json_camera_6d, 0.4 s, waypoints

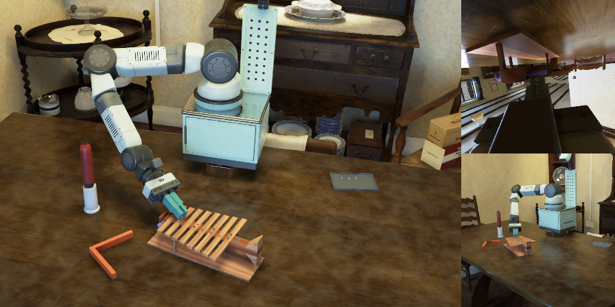R -141 168 1646, 62 69 -37, 71 -30 63, 6. Camera 1072, 4 -86 -51
{"arm": {"position": [-0.141, 0.168, 1.646], "rotation": [-0.324, 0.661, 0.677, 0.713, -0.299, 0.634], "gripper": 0.006}}

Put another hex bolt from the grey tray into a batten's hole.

{"arm": {"position": [-0.143, 0.166, 1.647], "rotation": [-0.242, 0.740, 0.627, 0.719, -0.297, 0.628], "gripper": 0.000}}
